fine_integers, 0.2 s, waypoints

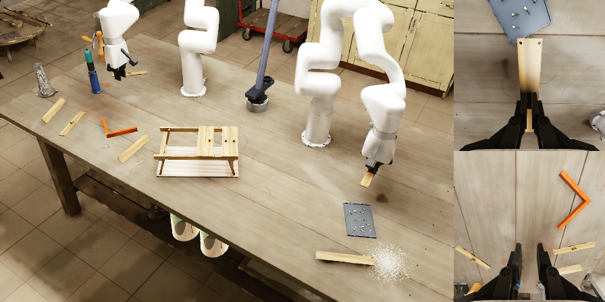R 370 -480 200, 0 0 -100, 100 7 0, 24. L 221 613 115, 0 0 -100, 2 -100 0, 7. Camera 1419 793 1126, -63 -42 -65, -56 83 0
37005,-48012,20009,21365,23001,-38,2409,22053,61321,11531,-31366,-275,62,674

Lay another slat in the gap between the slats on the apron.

36994,-48031,20013,21365,22998,-33,2409,26371,58364,13431,-31296,3425,91,0
